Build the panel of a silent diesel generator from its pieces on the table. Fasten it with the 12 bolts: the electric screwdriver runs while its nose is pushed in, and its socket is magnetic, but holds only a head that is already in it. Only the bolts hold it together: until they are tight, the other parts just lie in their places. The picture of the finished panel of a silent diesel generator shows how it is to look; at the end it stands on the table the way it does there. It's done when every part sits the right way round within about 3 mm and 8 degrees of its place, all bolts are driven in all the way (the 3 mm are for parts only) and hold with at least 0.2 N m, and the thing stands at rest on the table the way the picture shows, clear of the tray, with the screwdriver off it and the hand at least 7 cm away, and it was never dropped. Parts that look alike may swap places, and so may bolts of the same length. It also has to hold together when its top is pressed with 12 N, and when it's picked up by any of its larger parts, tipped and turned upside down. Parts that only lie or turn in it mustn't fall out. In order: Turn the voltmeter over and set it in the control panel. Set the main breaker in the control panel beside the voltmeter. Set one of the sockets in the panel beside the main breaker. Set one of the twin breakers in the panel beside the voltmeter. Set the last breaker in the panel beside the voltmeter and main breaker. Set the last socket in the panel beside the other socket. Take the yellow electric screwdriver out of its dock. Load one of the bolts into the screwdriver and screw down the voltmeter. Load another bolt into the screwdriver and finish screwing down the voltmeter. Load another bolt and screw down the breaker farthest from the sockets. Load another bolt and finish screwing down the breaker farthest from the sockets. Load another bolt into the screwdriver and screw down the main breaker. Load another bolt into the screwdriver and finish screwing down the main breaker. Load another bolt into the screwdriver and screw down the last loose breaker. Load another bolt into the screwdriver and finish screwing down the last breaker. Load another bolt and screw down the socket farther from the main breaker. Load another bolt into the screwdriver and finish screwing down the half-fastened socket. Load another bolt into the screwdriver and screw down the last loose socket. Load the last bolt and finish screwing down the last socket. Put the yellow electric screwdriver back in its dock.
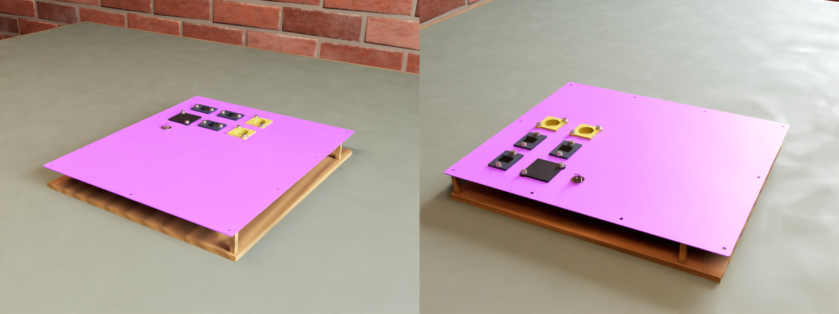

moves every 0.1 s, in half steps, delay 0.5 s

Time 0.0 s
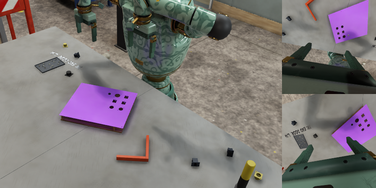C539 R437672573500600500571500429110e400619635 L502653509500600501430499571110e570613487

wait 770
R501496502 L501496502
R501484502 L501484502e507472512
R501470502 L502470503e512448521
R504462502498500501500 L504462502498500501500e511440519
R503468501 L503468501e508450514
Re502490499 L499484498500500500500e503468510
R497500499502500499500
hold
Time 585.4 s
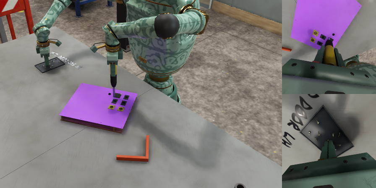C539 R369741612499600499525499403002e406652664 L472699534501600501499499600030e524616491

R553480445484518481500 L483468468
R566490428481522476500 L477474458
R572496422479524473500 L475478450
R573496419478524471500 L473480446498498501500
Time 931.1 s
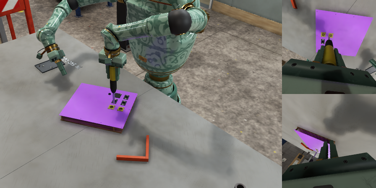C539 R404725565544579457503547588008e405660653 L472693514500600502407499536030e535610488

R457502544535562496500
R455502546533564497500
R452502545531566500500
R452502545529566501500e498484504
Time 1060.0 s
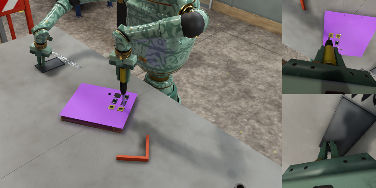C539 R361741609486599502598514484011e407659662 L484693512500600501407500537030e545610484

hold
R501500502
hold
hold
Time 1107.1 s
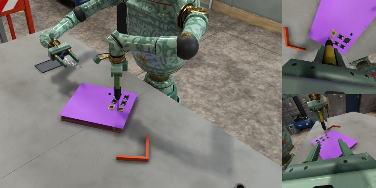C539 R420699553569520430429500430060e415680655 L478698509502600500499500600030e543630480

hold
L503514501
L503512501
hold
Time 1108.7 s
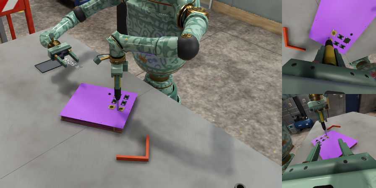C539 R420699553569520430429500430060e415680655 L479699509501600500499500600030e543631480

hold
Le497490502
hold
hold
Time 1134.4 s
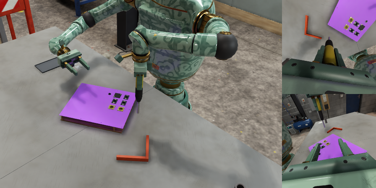C539 R435700537569520430429500430060e430680639 L502680485501600501499499600030e573619463

L574492433
L571492432
L569492433
L568492431
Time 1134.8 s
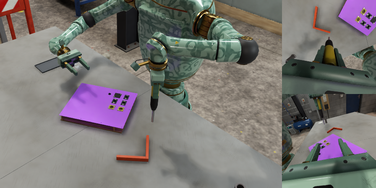C539 R435700537569520430429500430060e430680639 L519679469501600501499499600030e591623463

L569490428
L569490428
L570490430
L571492432
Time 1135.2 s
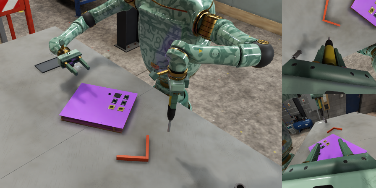C539 R435700537569520430429500430060e430680639 L533678456501600501499499600030e606627466

L571494432
L570496430
L568496431
L569494433
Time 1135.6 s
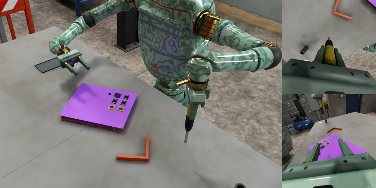C539 R435700536569520430429500430060e430680639 L550677438501600501499499600030e615631469

L569492433
L571492432e483490491
L571492432
L564494439
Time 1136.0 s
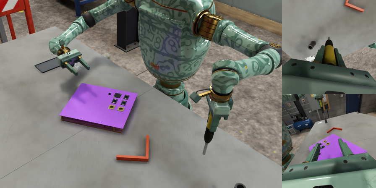C539 R435699536569520430429500430060e430680639 L564676425501600501499499600030e618633471

L554498447
L534510463
L518522483
L508522493
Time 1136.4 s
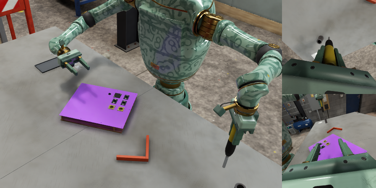C539 R435699536568520430429500430060e430680639 L579675410501600502499498600030e616632470

L502516499
L500508500
hold
hold
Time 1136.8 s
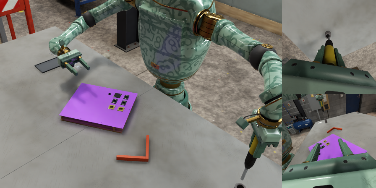C539 R435700536569520430429500430060e430680639 L593676397501600501499499600030e609631466

hold
hold
hold
hold
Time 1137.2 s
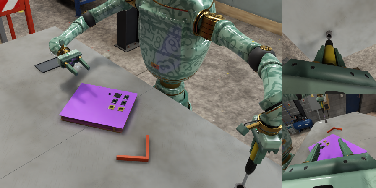C539 R435700536569520430429500430060e430680639 L594680396502600501499499600030e608633466

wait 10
L498498501
L497506502
L495514503
L497522502
L498528501
L498532501
L498532501
L499532503
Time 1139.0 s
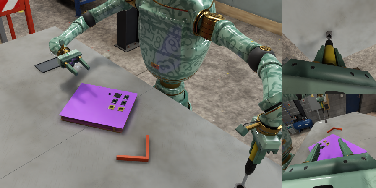C539 R435700536569520430429500430060e430680639 L593681396502600501499499600030e608633466

L499534503
L501532502
L501528502
L501526502
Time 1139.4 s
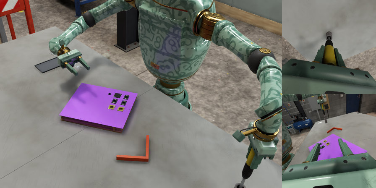C539 R435700536569520430429500430060e430680639 L593687396502600501499499600030e609635466

L501522502
L499516503
L498512501
L500504500
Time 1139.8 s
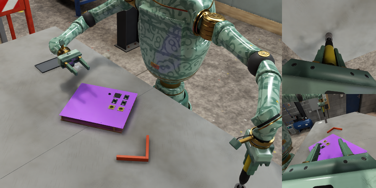C539 R435700536569520430429500430060e430680639 L592696396502600501499499600030e609638466

hold
hold
hold
hold
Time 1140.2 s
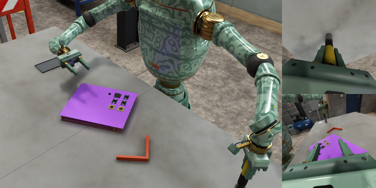C539 R435700536569520430429500430060e430680639 L592701396502600501499499600030e609640466

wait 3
L501500502
L501504502
L501506502
L501506502
L501506502
L500506500
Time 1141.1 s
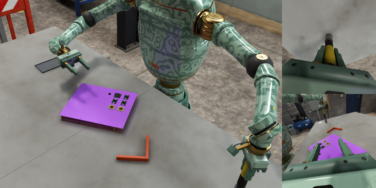C539 R435700536569520430429500430060e430680639 L592703396502600501499499600030e608640466

L498504501
L499496503
hold
hold
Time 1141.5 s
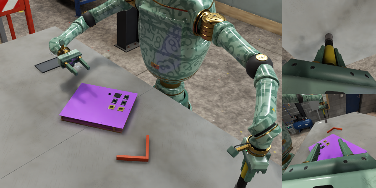C539 R435699536569520430429500430060e430680639 L593704396502600501499499600030e608641466

hold
hold
hold
hold
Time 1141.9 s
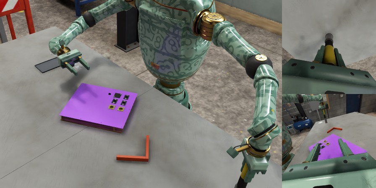C539 R435700536569520430429500430060e430680639 L593705396502600500499500600030e608641466

hold
hold
hold
L498498501501500502524
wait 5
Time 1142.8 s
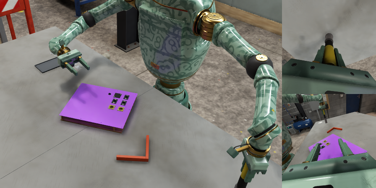C539 R435699536569520430429500430060e430680639 L593705396502600500499500600030e609641466

hold
hold
hold
hold
